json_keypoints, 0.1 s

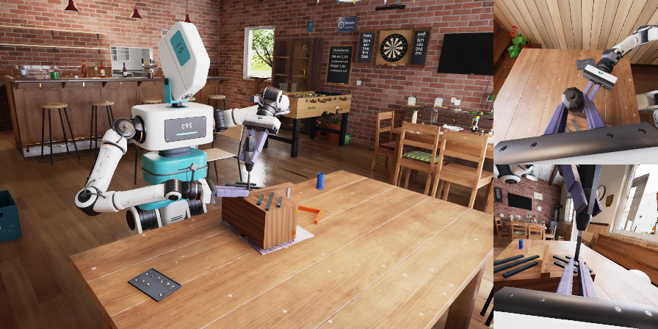R 503 27 988, 42 90 -11, 91 -42 0, 12. L 512 32 1119, 15 -55 -82, -97 -26 0, 34. Base. Camera 1385 -744 1457, -72 63 -30, 65 76 4
{"right": {"points": [452.7, -81.0, 1001.2, 488.9, 33.8, 988.0, 517.5, 20.4, 988.1]}, "left": {"points": [494.1, 98.4, 1217.2, 485.6, 25.2, 1118.7, 537.9, 39.1, 1118.8]}, "base": [0.0, 0.0, 0.000]}

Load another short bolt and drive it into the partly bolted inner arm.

{"right": {"points": [443.2, -103.6, 1001.9, 479.3, 11.0, 987.3, 508.0, -2.4, 987.6]}, "left": {"points": [494.2, 101.8, 1222.3, 490.5, 29.8, 1123.9, 533.4, 41.1, 1124.0]}}
